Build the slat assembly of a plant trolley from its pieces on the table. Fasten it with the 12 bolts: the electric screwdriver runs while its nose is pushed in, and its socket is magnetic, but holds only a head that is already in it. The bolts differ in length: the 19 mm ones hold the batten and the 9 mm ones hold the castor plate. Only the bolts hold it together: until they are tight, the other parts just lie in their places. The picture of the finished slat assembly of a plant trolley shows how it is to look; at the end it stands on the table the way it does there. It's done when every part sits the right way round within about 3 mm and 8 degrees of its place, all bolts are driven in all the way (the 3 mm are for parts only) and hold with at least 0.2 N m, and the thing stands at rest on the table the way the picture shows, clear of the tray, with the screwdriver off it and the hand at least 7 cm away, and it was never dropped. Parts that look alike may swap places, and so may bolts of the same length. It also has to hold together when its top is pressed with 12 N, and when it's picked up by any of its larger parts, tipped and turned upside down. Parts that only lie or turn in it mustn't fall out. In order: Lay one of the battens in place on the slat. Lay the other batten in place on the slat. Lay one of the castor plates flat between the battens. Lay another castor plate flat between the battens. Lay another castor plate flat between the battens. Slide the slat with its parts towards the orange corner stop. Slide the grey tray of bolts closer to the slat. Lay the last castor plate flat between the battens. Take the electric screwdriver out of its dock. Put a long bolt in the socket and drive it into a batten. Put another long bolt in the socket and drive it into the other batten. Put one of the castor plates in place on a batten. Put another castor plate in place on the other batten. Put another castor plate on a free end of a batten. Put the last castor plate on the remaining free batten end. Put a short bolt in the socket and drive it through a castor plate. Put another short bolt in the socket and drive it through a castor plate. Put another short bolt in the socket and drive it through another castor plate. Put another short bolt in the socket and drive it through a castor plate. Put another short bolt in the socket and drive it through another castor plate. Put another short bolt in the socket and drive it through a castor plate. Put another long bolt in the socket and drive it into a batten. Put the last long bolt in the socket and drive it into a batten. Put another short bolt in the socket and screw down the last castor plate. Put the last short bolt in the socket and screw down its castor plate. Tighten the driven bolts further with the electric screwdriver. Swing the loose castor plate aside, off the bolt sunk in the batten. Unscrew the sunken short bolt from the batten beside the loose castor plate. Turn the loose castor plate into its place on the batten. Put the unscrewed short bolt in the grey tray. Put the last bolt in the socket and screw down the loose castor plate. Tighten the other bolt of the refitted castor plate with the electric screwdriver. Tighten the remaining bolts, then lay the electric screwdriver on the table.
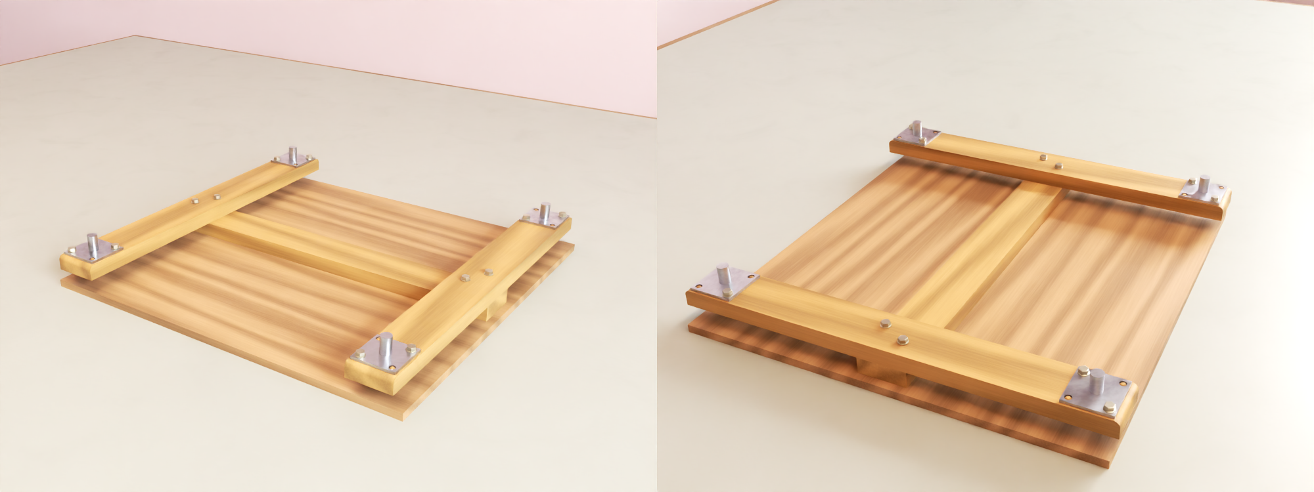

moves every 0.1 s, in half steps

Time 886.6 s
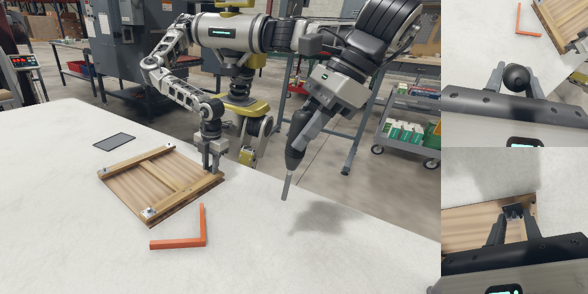C530 R497615410500600500578500437031e446544458 L535549340458591501502499600035e602508396

R495500497500462500500
R497500498500462500500
R497498498500468500500
R497498498500476500500
R498498499500486500500
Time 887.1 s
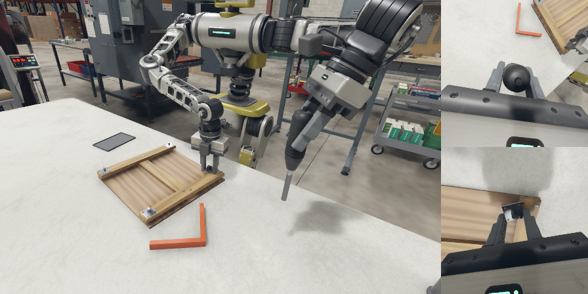C530 R496615410500600500593500462031e445542457 L535549340458591501502499600035e602508396

hold
hold
hold
hold
hold
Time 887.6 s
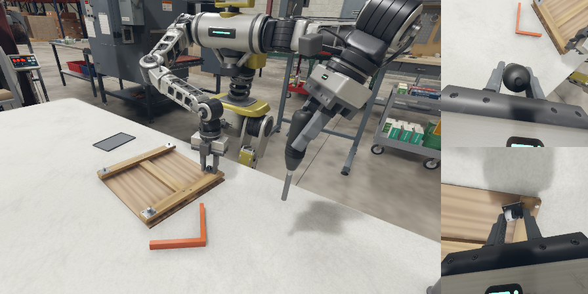C530 R496615410500600500593500463031e445542457 L535549340458591501502499600035e602508396

hold
hold
hold
hold
hold
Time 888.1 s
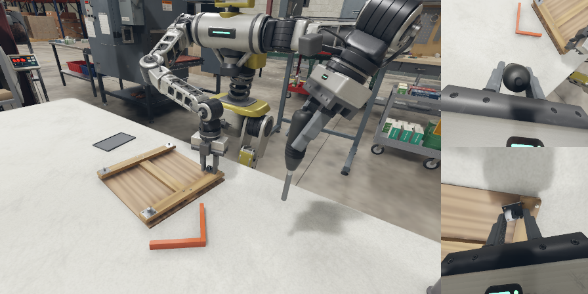C530 R496615410500600500593500463031e445542457 L535549340458591501502499600035e602508396

hold
hold
hold
hold
hold
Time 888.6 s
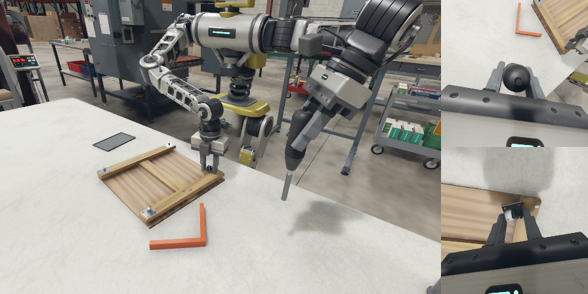C530 R496615410500600500593500463031e445542457 L535549340458591501502499600035e602508396

hold
hold
hold
hold
hold
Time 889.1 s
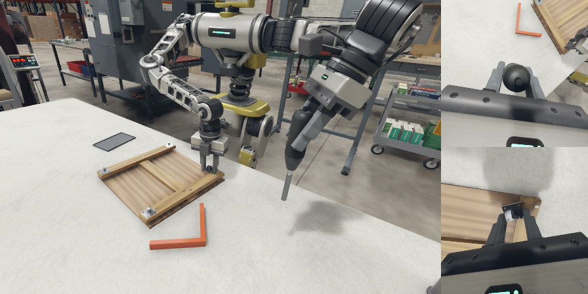C530 R496615410500600500593500463031e445542457 L535549340458591501502499600035e602508396

hold
hold
hold
hold
hold
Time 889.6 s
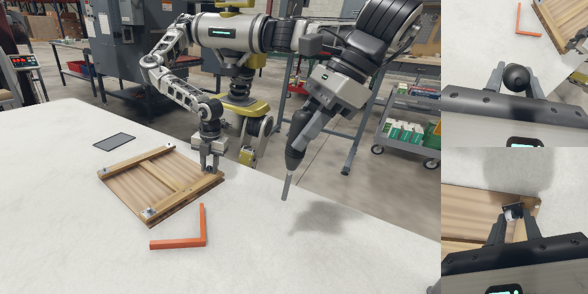C530 R496615410500600500593500463031e445542457 L535549340458591501502499600035e602508396

hold
hold
hold
hold
hold
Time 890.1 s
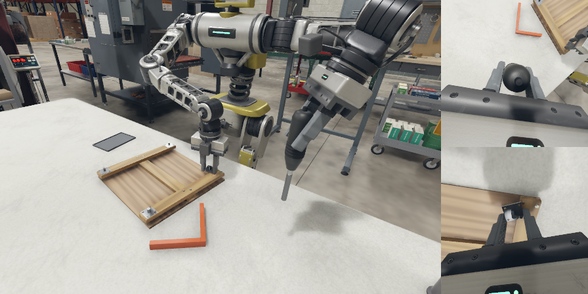C530 R496615410500600500593500463031e445542457 L535549340458591501502499600035e602508396

hold
hold
hold
hold
hold
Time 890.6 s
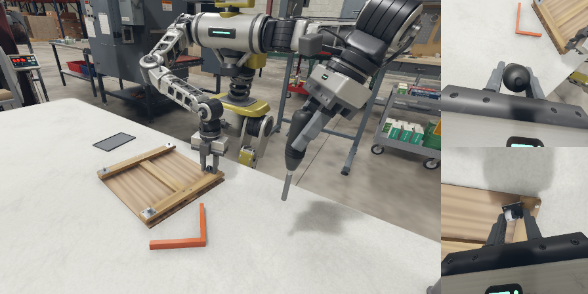C530 R496615410500600500593500463031e445542457 L535549340458591501502499600035e602508396

hold
hold
hold
hold
hold
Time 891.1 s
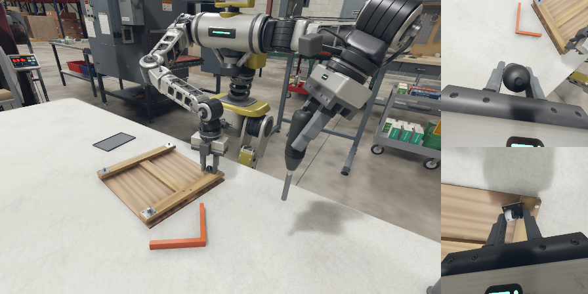C530 R496615410500600500593500463031e445542457 L535549340458591501502499600035e602508396

hold
hold
hold
hold
hold
